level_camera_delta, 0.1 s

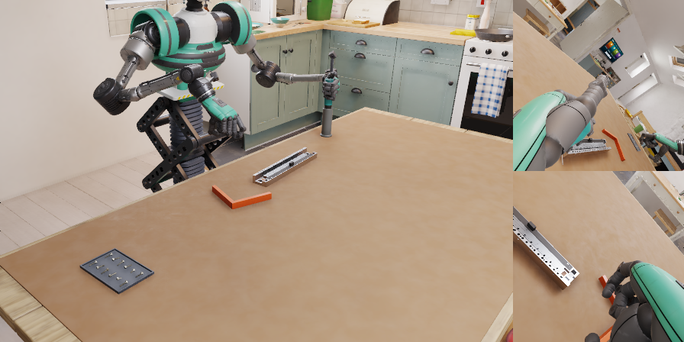R -87 515 1393, 0 100 -1, 91 0 -42, 29, tips 16 16 107, 16 77 108, 6 44 74, -10 40 66, -21 39 59. L 237 448 1815, -78 -1 -63, -63 1 78, 0, tips 64 -96 79, 22 -57 87, 5 -54 88, -12 -55 88, -30 -60 85. Base. Camera 658, 0 41 91, 100 -1 0

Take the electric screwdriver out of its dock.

R500500500500500500501t499500500i500500500m500500500r500500500l500500500 L500489501501499500500t500500500i501501498m500500498r500501498l500501500 B500500500
